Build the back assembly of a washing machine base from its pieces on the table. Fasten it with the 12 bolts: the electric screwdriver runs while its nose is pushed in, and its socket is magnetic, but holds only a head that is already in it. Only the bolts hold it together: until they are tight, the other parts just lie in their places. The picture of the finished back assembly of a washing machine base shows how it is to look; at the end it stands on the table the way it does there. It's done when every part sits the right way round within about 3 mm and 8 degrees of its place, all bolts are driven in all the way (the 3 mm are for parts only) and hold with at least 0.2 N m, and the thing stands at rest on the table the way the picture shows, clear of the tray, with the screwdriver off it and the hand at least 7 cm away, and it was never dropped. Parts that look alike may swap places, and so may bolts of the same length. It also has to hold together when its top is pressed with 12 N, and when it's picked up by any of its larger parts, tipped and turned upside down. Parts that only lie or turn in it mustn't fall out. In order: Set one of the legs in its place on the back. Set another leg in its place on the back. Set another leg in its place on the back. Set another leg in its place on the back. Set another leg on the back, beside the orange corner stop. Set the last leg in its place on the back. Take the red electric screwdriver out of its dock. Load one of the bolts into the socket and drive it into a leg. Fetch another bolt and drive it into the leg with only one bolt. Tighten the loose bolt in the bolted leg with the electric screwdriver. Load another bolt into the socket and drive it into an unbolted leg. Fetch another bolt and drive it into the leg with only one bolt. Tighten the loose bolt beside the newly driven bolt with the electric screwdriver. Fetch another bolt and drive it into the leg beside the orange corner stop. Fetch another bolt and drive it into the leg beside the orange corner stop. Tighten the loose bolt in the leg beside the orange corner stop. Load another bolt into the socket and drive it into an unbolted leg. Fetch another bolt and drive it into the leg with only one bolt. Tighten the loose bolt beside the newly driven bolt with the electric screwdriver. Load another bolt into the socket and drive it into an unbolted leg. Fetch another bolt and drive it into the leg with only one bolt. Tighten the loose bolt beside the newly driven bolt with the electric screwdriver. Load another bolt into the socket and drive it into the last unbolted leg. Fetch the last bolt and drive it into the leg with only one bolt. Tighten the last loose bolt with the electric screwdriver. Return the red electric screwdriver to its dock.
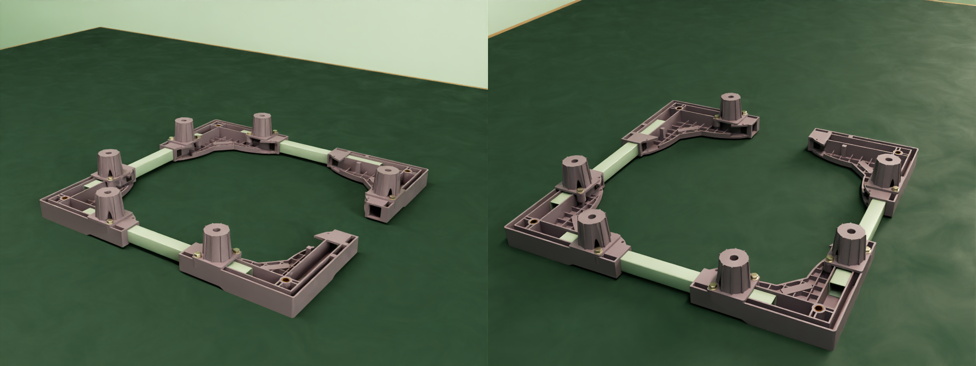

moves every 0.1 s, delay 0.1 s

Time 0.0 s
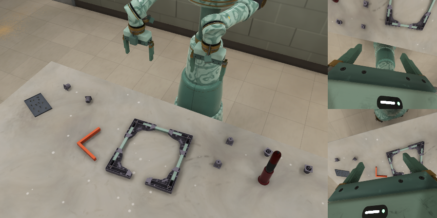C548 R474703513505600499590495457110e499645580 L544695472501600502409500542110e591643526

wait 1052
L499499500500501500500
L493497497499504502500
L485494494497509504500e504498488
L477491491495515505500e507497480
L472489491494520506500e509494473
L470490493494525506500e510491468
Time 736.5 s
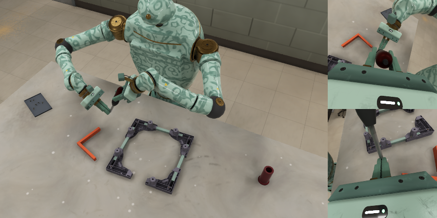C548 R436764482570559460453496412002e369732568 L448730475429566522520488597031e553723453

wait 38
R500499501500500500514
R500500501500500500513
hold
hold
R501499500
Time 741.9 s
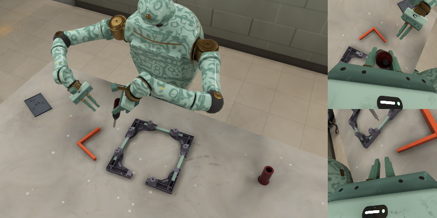C548 R417764489560572465424537446015e366724577 L450731450443582510506492599031e547712453

R468504513527529497500 L500509450495491488500
R468504512526530498500 L499512461495493490500
R468505512525531498503 L500516473496495493500
R467505512524532499500 L501518486497497496500
R467505513524533499492 L500517496
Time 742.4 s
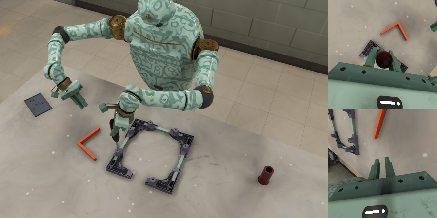C548 R399767495547584473415551514018e366720582 L450738429458591498493499600031e538709454

R467504512523533499500e499491504 L499513502
R468504511521533500500 L500507503
R468504511520534501500 L500503502
R468504512519535501500
R468505513518536502500
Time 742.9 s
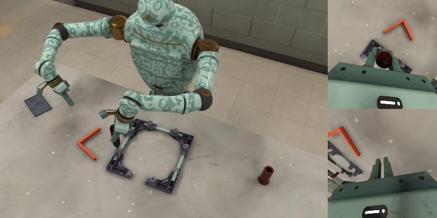C548 R382770500534592484445534576010e365717584 L450743429459591497492500600031e539712454

R468505513517536502500
R468504513516536503500
R467503512515537503500
R467503511514538504500
R466503512512538505500
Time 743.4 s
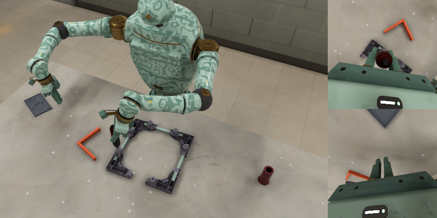C548 R364772507523597493506506600010e365716585 L450743429459591497492500600031e539712454

R467503512511537505500
R466502513510538506500
R467503512509538506500
R468503512507537507500
R473506511506533506500e500498497
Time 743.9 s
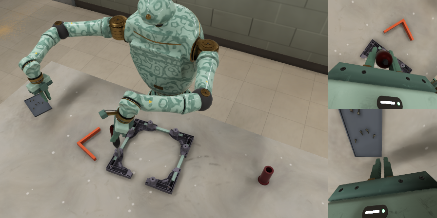C548 R347774513511599499569493572010e365716584 L450743429459591497492500600031e539712454

R479510509505526505500
R486513505503518504500
R492515503501510503500
R497512502500504502500
R500509502
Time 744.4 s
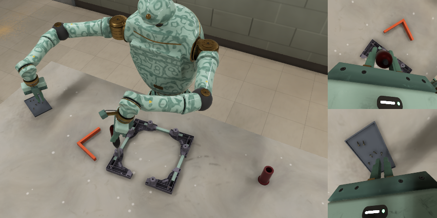C548 R338781516504600503590495543010e366718583 L450743429459591497492499600031e539712454

R501505501500500500500
hold
hold
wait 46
L500499502
L500499503
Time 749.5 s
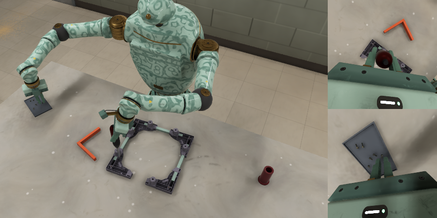C548 R338783516504600503590495543010e366718583 L450743429459591497492500600031e539712454

L499500503
L498500503
L499501503
L500501502
L501501501
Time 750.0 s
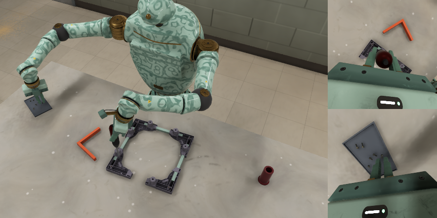C548 R338783516504600503590495543010e366718583 L449744431459591497492500600031e538712454

L501501501
hold
L502499501
L502499501
L502500501
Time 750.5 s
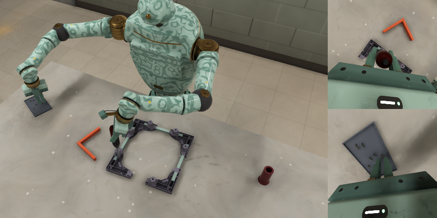C548 R338783516504600503590495543010e366718583 L449745431459591497492500600031e539713454

L502500501
L501500502
L501500502
L500500501
hold
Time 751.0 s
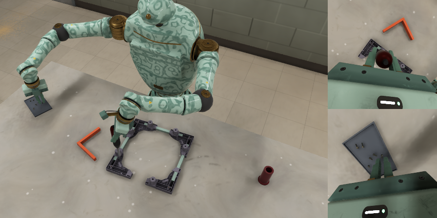C548 R338783516504600503590495543010e366718583 L450746431459591497492500600031e539714454

L500500501
hold
hold
hold
hold
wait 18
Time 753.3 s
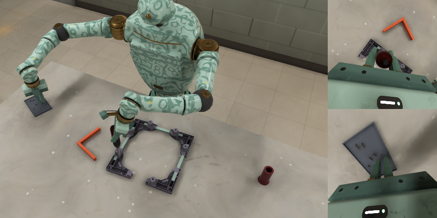C548 R338783517504600503590495543010e366718583 L449746431459591497492500600031e539714454

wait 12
L499500500
L498500499
L500500499
L504500500
L503500502
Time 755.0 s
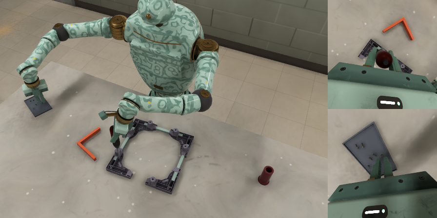C548 R338783517504600503590495543010e366718583 L449746431458591497492499600031e539714454

L500500503
L498500501
L500500498
L502500500
L502500503
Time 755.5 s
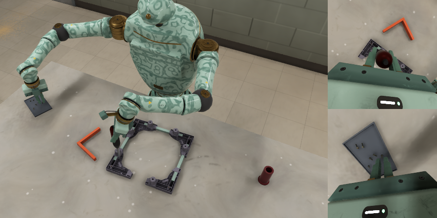C548 R338783517504600503590495543010e366718583 L449746431458591497492499600031e539714454

hold
L500500501
hold
L500500500
hold
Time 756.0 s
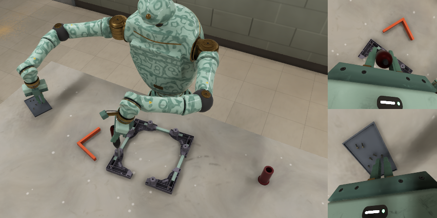C548 R338783517504600503590495543010e366718583 L449746431458591497492500600031e539714454

hold
hold
hold
hold
hold
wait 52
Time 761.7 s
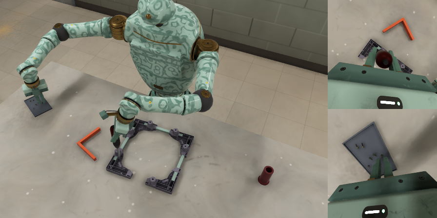C548 R338783517504600503590495543010e366718583 L449746431458591497492500600031e539714454

hold
hold
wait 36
R501501500 L500501501
R501503499 L500502501
R501506499 L500504501
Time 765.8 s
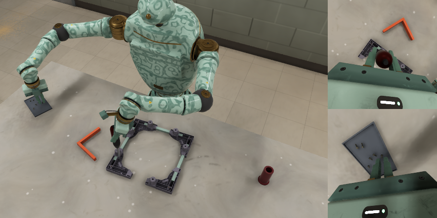C548 R338783516504600503590495543010e366718583 L449746431459591497492500600031e539714454

R500507500 L501504500
R500507501 L501504500
R500505500
R500503500
hold
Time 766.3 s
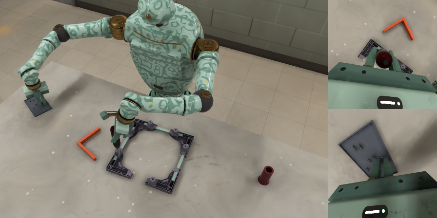C548 R338786516504600503590495543010e366720582 L449747431458591497492500600031e540714454

R500501501500500500491
hold
hold
hold
hold
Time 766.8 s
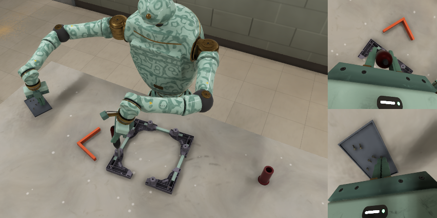C548 R338786516504600503590495543002e366720582 L449747431458591497492500600031e540714454

hold
hold
hold
L500503500
R500500500
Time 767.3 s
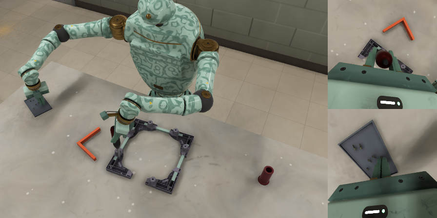C548 R338786516504600503590495543002e366720582 L449747431458591497492500600031e540715454

R500498500
R500494501
R500488501
R501482500
R501479500
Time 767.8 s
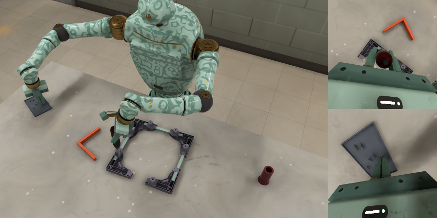C548 R338782516504600503590495543002e366718583 L449747431458591497492500600031e539715454

R500482500
R500487500
hold
R500498500
L501502501
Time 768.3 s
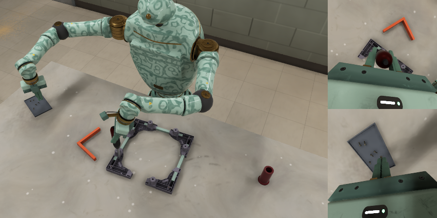C548 R338777516504600503590495543002e365716583 L449747431458591497492500600031e539715454

hold
L501502500
L500503500
hold
L500502500500500499500
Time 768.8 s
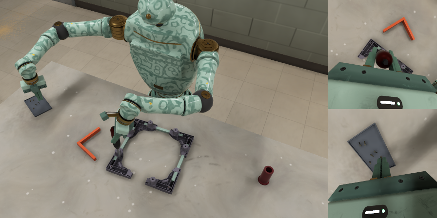C548 R338776516504600503590495543002e365716583 L449748431458591497492500600031e539715454

hold
hold
hold
hold
L501499500
L501497500
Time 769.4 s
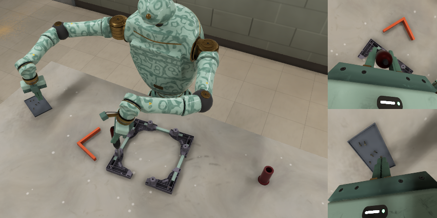C548 R338777516504600503590495543002e365716583 L449748431459591497492500600031e539714454

L501497500
hold
hold
hold
hold
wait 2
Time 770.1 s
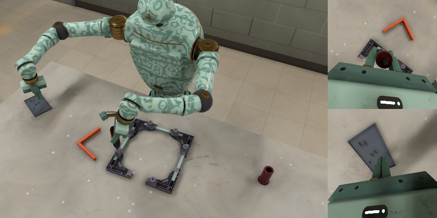C548 R338777516504600503590495543002e365716583 L449747431459591497492499600031e539714454

hold
hold
hold
hold
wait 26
L502498500500500500500
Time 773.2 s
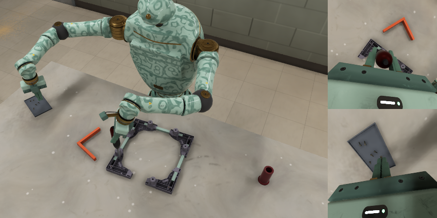C548 R338777516504600503590495543002e365716583 L449747431459591497492499600031e539714454

L503498498501500501500
L506499496503500503500
L509500494505500506500
L512501491507500508500
L513502489508500509500
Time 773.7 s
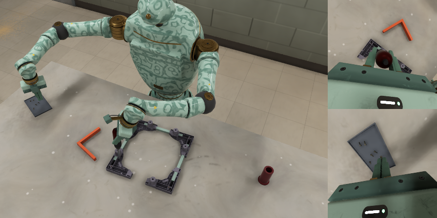C548 R338776516504600503590495543002e365716583 L452747428451587504492491599031e544718453

L514504489509500509500
L515505489509499509500
L515506489509499509500
L514506490509500509500
L512505491508500508500
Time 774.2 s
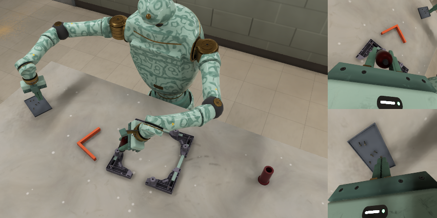C548 R338777516504600503590495543002e365716583 L459749422434573518496473596031e553726454

L510504493507500506500
L507500495505500504500
L505493497503501502500
L501486501501501500500
L497481505498500498500
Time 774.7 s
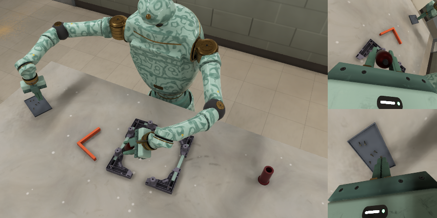C548 R338777516504600503590495543002e365716583 L462748420429566524498465594031e554728454

L492479511495499496500
L486478518492500493500
L480480525490500489500
L476484531487500486500
L475488533486500485500
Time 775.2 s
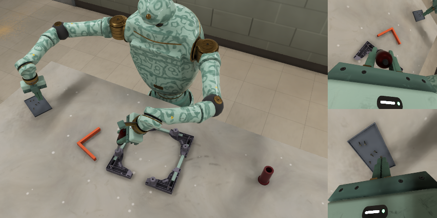C548 R338777516504600503590495543002e365716583 L454739430441580512493480598031e549718453

L476491532487500485500
L480496525490501488500
L486503517493501491500
L492510509496500495500
L498513503498500498500
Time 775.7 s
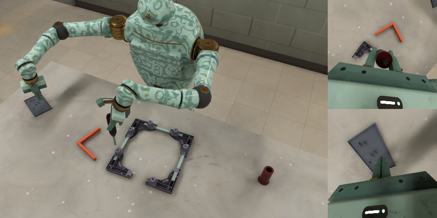C548 R338777516504600503590495543002e365716583 L445739440458591498491499600031e536709454

L501512499
L503508498
L502503499
L501500501
hold
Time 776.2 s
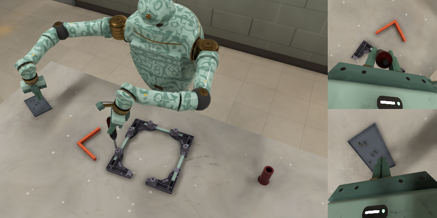C548 R338777516504600503590495543002e365716583 L445743440458591498492499600031e537712454

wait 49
L501499500
L502501499
L502502498
L502502497
L502501498
L502501499
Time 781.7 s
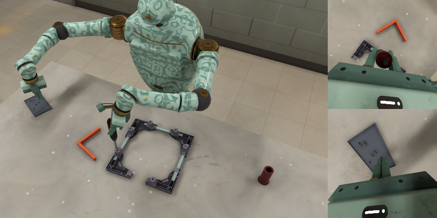C548 R338777516504600503590495543002e365716583 L446745439459591498492499600031e537713454

L501501500
L501501501
L501500501
L502499500
L502499500
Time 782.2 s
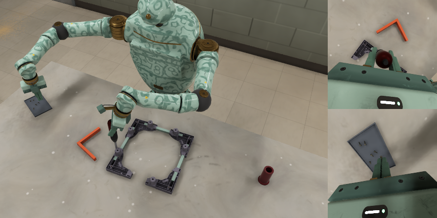C548 R338777516504600503590495543002e365716583 L446746439458591497492499600031e538713454

hold
L500499501499500499500
hold
hold
L501500500
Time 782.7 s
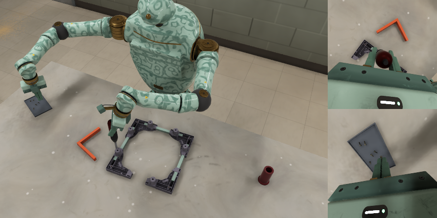C548 R338777516504600503590495543002e365716583 L446746439459591497492499600031e537713454

L502501500
L502502500
L502502500
L501503500
L501504500
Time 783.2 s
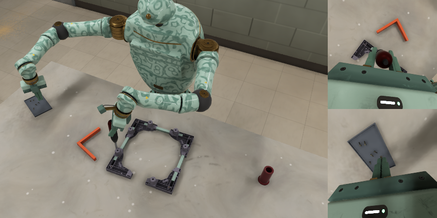C548 R338776517504600503590495543002e365716583 L446747439458591497492499600031e538714454

hold
L501503501
hold
hold
L500503500
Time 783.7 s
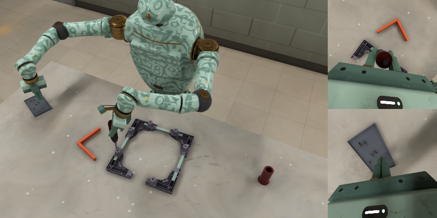C548 R338777516504600503590495543002e365716583 L446747439458591497492500600031e538714454

hold
L501503500
hold
hold
L501503500
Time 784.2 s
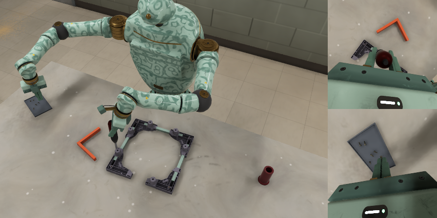C548 R338777516504600503590495543002e365716583 L446747439458591497492500600031e538714454

hold
L501503500
hold
hold
hold
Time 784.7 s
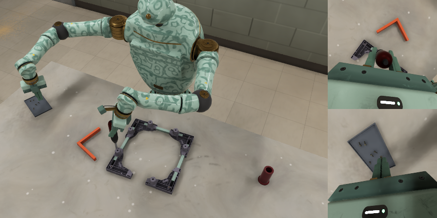C548 R338777516504600503590495543002e365716583 L446747439458591497492499600031e538714454

L501503500
hold
hold
hold
hold
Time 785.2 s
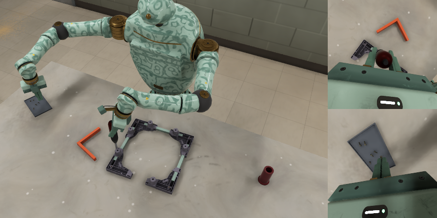C548 R338777516504600503590495543002e365716583 L446748439458591497491499600031e538714454

hold
L501503500
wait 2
L501502500
L501500500
L501497500
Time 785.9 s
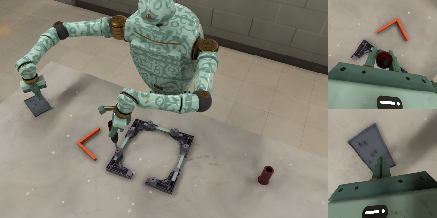C548 R338777516504600503590495543002e365716583 L446747439458591497492499600031e538714454

hold
hold
hold
hold
hold
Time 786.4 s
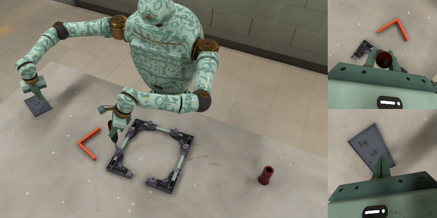C548 R338777516504600503590495543002e365716583 L446747439458591497492499600031e538714454

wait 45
R502499500500499500500 L501499501
R505498499499496499500 L500499503498500498500
R509497497499491498500 L499499506495500498500
R516496495497483497500 L497500511492500496500
R522496492496476496500 L496500514490500495500
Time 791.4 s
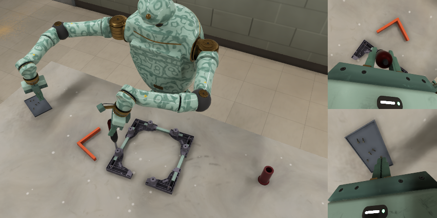C548 R342776515506600502584494555002e365716584 L445747441461591491491506599031e537713454

R527496490495469495500 L494501516488500494500
R531495488493465494500 L493502517488500494500
R534495488492463494500 L493503518487501493500
R534496489491463494500 L494504517486501493500
R534496488490463494500 L494505516487500494500
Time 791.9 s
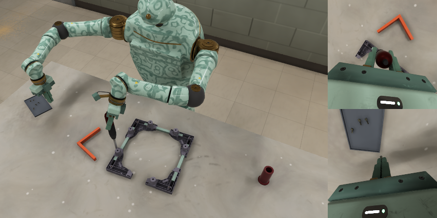C548 R358774509516599497535497594002e365716584 L441749449471590469494530595031e529707456

R534496488488463495500 L495504515488500495500
R534496488487463496500 L496501512491500496500
R534497489486464497500e500499499 L497495509494500497500
R534496489485465497500 L499487507
R534496489484465498500 L500481506499501500500
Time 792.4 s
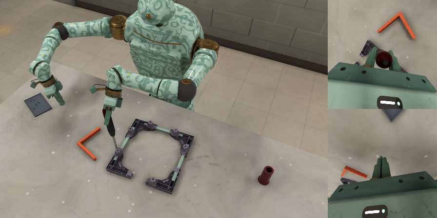C548 R375772502528595488471520594002e365717583 L439748454477587456496544590031e522703459

R533496489483465498500 L502478506502502503500
R533495489482465499500 L504477508505504505500
R534495489481466499500 L506479510508505508500
R534495489480467500500 L507482511510505509500
R533496489479468500500 L508485512511506510500
